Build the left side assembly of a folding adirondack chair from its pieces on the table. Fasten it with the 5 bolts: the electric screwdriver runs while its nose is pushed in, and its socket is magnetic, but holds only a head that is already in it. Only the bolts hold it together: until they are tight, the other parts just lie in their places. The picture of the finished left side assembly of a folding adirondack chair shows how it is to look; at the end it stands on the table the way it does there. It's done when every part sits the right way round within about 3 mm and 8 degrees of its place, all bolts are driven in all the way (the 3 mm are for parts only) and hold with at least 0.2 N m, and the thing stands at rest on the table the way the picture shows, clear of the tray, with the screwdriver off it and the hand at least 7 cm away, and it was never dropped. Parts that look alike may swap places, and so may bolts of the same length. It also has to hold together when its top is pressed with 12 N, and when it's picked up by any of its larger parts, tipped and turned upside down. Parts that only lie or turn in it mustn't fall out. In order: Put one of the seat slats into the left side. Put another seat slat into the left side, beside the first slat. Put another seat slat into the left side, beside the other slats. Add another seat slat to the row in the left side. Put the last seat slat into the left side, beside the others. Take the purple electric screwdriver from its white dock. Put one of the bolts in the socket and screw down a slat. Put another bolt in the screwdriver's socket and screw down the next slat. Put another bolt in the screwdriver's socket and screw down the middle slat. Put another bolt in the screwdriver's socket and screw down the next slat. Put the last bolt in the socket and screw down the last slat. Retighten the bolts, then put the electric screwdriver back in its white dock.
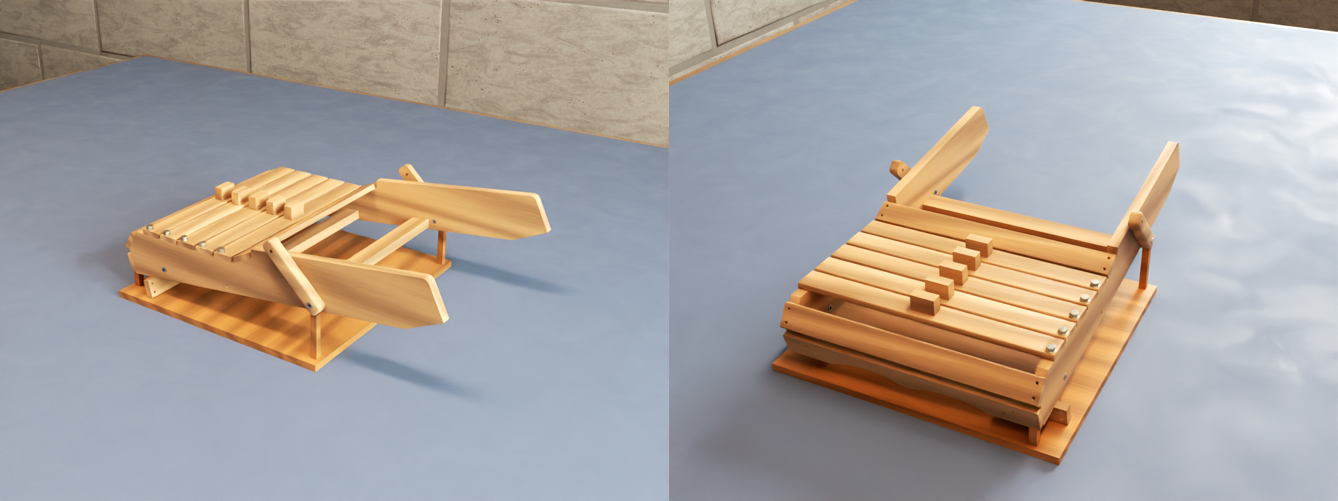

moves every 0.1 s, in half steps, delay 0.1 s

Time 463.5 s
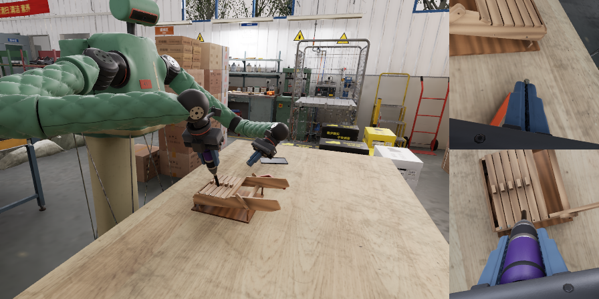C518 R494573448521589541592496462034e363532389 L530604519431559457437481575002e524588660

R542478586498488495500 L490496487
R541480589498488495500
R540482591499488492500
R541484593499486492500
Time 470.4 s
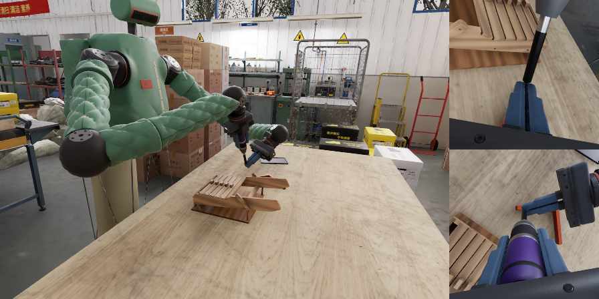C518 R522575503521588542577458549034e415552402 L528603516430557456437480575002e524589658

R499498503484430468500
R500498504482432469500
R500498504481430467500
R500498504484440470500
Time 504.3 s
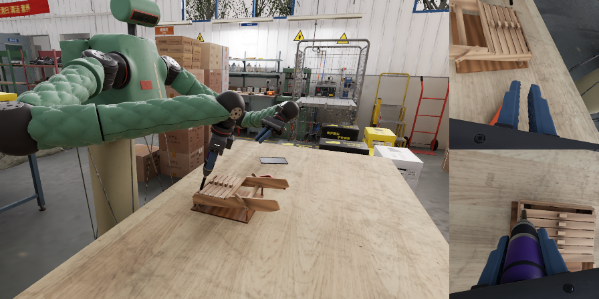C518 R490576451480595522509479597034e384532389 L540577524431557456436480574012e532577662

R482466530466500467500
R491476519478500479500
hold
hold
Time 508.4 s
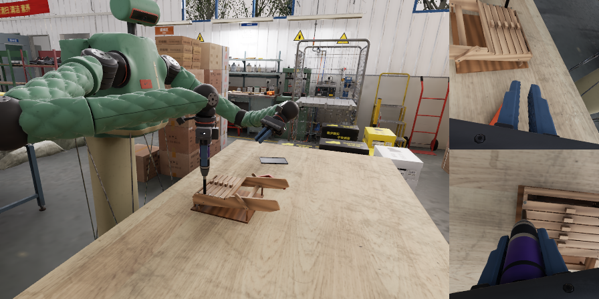C518 R486579456500600500507500600034e380532389 L540577524431557456436480574012e532577661

hold
R499504503
hold
hold
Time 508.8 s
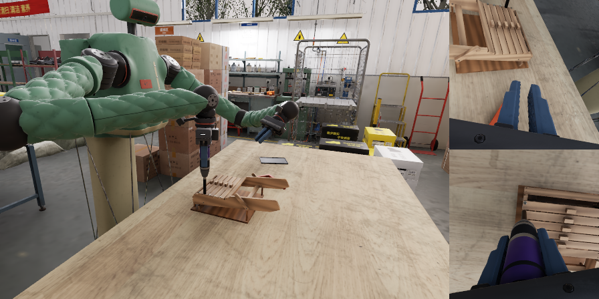C518 R486580456500600500506500600034e380532389 L540577524431557456436480574012e532577661

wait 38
R498500501
R502492499
R506490493503500503500
R514494487509500509500
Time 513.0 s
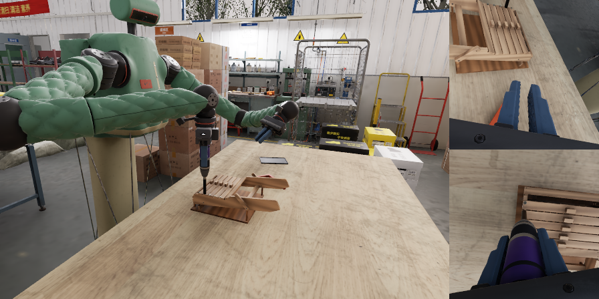C518 R487579456499600501506499600034e380532389 L540577524431557456436480574012e532577661

R520498480515500515500
R523500477519500518500
R523502477521500517500
R523504477521500517500
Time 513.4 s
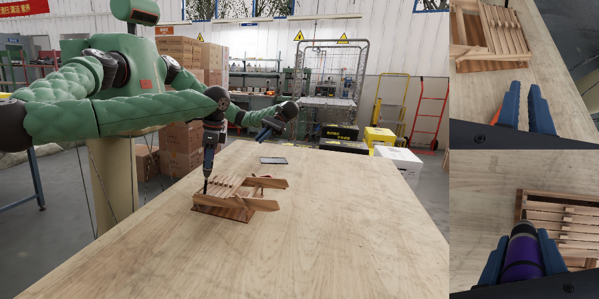C518 R490579452488598513507488599034e383533390 L540577524431557456436480574012e532577661

R522504480521500519500
R519504483519502518500
R514500487515502513500
R509496491513500510500e526506504
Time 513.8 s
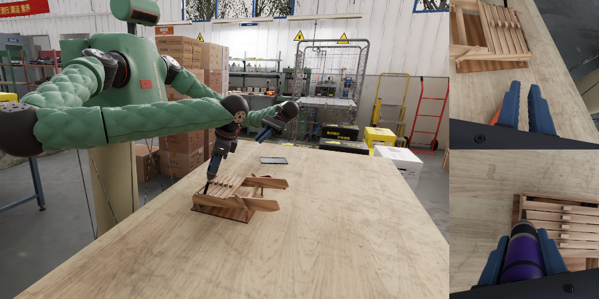C518 R494581447472591529511472596034e390537391 L540577524431557456436480574012e532577661

R503490497510500507500
R500488500
R498480505496500495500
R494472516483500486500
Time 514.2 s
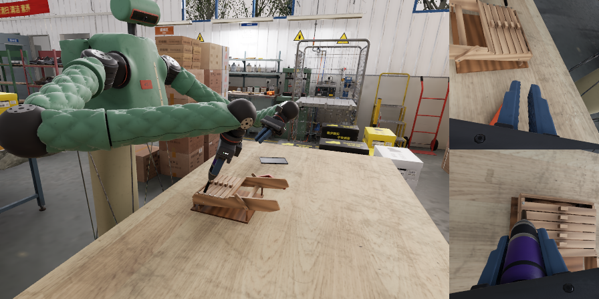C518 R495581446469588534512468594034e391536391 L540577524431557456436480574012e532577662

R487462525470500472500
R478458534459500461500
R478460534459500461500
R482470530467500471500
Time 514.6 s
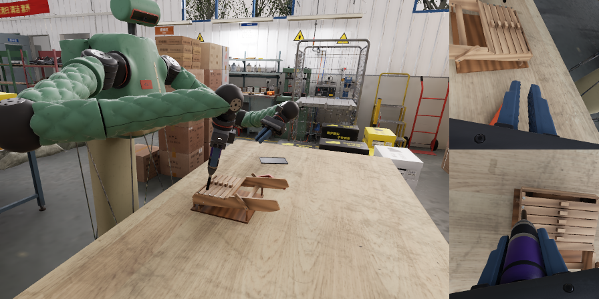C518 R492574451489599512507488599033e385531389 L540577524431557456436480574012e532577662

R493480518481500482500
hold
R499494503
hold
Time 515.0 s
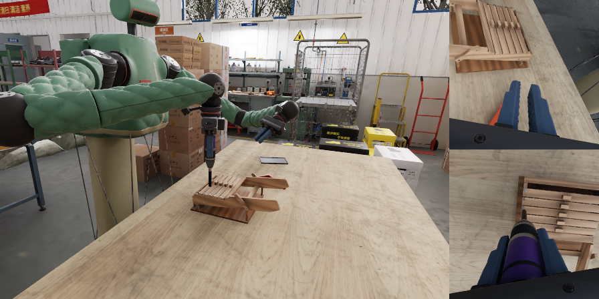C518 R491571454500600500506500600034e384530389 L540577524431557456436480574012e532577661

R497494503
hold
hold
hold
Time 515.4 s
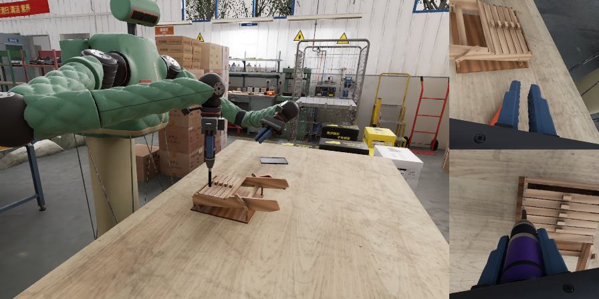C518 R491571454500600501506499600034e384530389 L540577524431557456436480574012e532577661

hold
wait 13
R499500503498500501500
R499512503
R497520503
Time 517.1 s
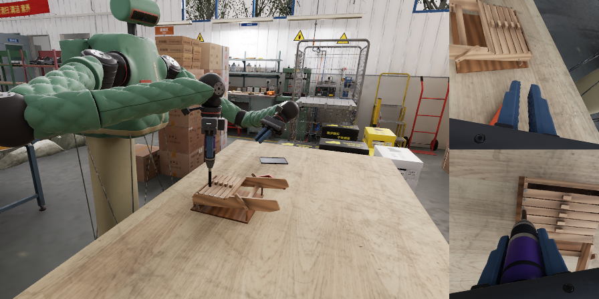C518 R491572454500600500506500600034e384530389 L540577524431557456436480574012e532577661

R496524502
R496520502
R499514503
R499508503499500498500
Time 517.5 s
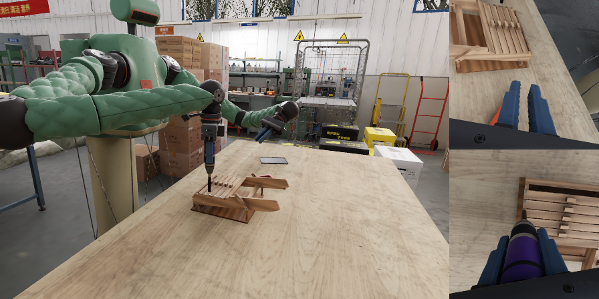C518 R491577454500600500506500600034e383532389 L540577524431557456436480574012e532577661

R499506503
R499504503
R500504504
R500508504
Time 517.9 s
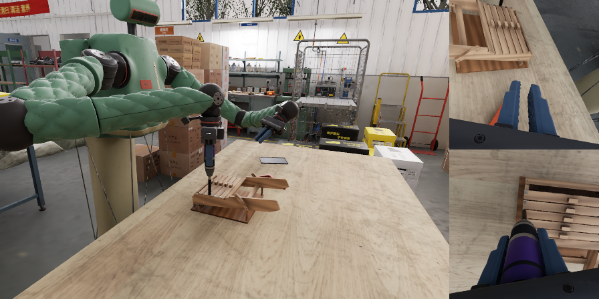C518 R491579454500600500506500600034e383532389 L540577524431557456436480574012e532577661

R499508503
R499506503
R499506503
hold
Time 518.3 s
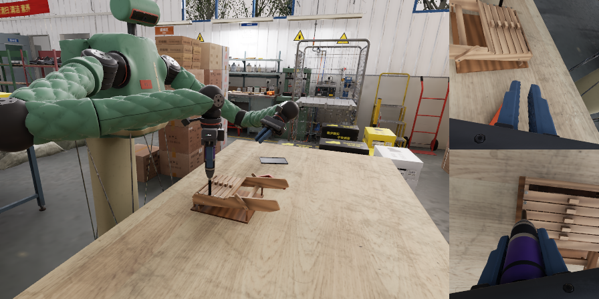C518 R491580454500600500505500600034e383533389 L540577524431557456436480574012e532577661

hold
hold
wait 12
R499500503
R502492499
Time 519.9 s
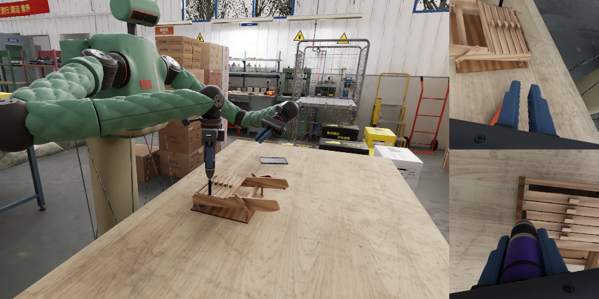C518 R491580454500600500506500600034e383533389 L540577524431557456436480574012e532577661

R507490495503500503500
R512494488508500508500
R518498481515500513500
R521500478518500516500
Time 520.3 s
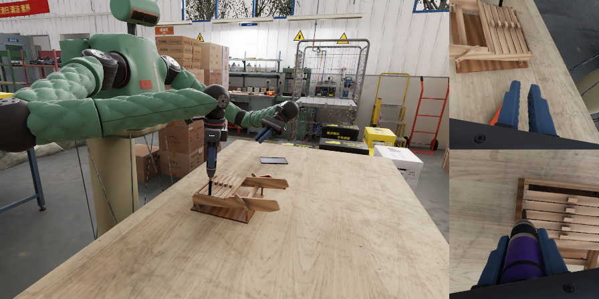C518 R493579452492599508506493600034e385533390 L540577524431557456436480574012e532577661

R523502477521502517500
R523504477521502517500
R522506480521500519500
R518506481519500518500e539512509
